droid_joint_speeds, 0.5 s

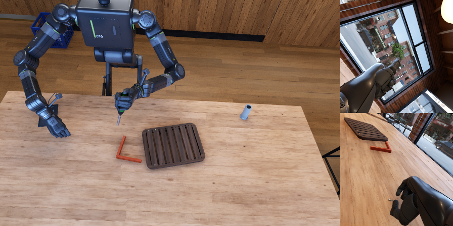R joints 51 40 -56 80 78 -54 -13, 538 -174 786, -13 15 -98, 76 65 0, 4, tips 17 33 106, 18 61 108, 6 43 74, -10 40 66, -21 39 59. L joints 35 33 -30 104 128 6 11, 576 112 1148, 31 -87 37, -90 -40 -19, 0, tips 66 -94 79, 22 -38 73, 5 -35 71, -11 -29 64, -28 -40 73. Torso joints 283. Base. Camera 1212 330 1881, -61 3 -79, -2 100 6

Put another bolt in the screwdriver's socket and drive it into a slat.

[-0.07, -0.06, 0.00, -0.12, 0.04, 0.06, -0.17, 0.96, 0.000, 0.000, 0.000, 0.000, 0.000, 0.000, 0.000, 0.000, 0.000, 0.000, 0.000, 0.000, 0.000, 0.000, 0.000, 0.00, 0.00, 0.00, 0.00, 0.00, 0.00, 0.00, 1.00, 0.000, 0.000, 0.000, 0.000, 0.000, 0.000, 0.000, 0.000, 0.000, 0.000, 0.000, 0.000, 0.000, 0.000, 0.000, 0.000, 0.000, 0.000, 0.000]
